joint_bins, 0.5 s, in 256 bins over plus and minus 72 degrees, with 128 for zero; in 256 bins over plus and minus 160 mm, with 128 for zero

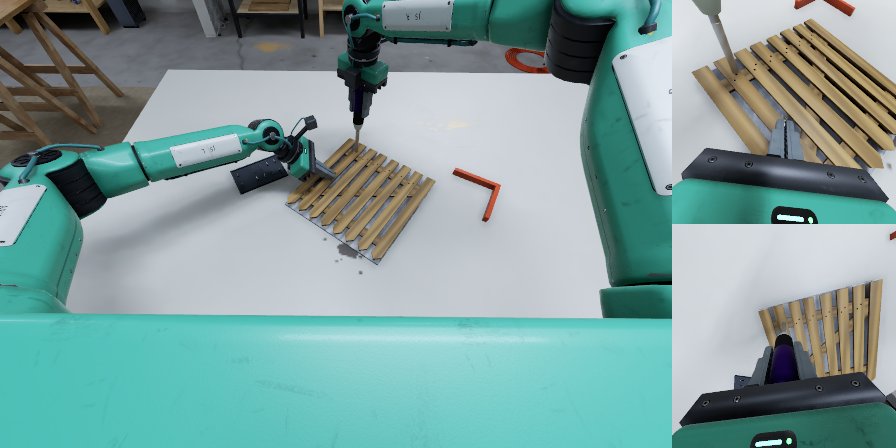R joints 104 8 -120 60 -63 74 84, 729 -54 173, 0 -1 -100, -64 -77 1, 30. L joints 69 34 -90 87 -75 42 -47, 629 24 36, 6 -71 -71, -100 -9 0, 2. Torso joints 586. Base. Camera 121 2 601, 52 0 -85, 1 -100 0

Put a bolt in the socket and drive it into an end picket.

128 128 128 128 128 128 128 0 128 128 128 128 128 128 128 0 128 128 128 128
